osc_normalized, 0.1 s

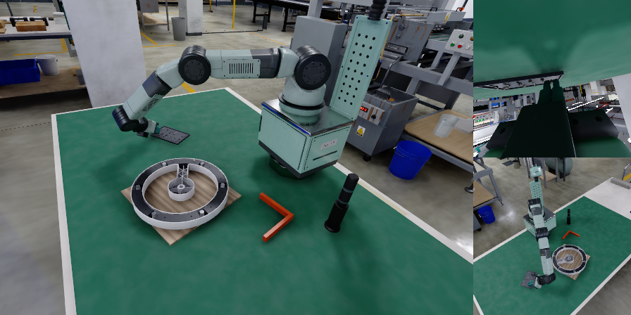R 415 -448 27, -58 -52 -63, 67 -74 0, 6. Camera 659 572 616, -45 -68 -58, -85 52 6

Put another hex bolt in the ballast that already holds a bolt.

[0.001, 0.046, 0.033, 0.046, -0.052, 0.001, 1.00]
